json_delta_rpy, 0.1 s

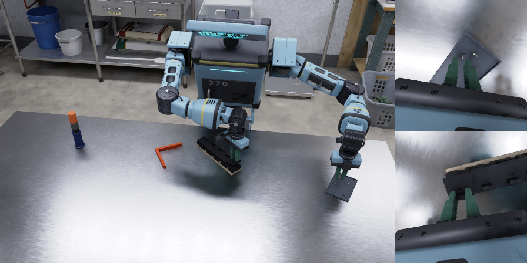R 470 66 66, 1 2 -100, -70 -72 -2, 17. L 489 516 30, 0 0 -100, 2 100 0, 13. Base. Camera 1673 74 1133, -78 -11 -61, -14 99 0

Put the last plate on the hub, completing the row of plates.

{"right": {"position": {"x": 0.4, "y": -0.1, "z": -1.2}, "rotation": {"roll": 0.0, "pitch": 0.0, "yaw": 0.3}, "grip": 0.00}}
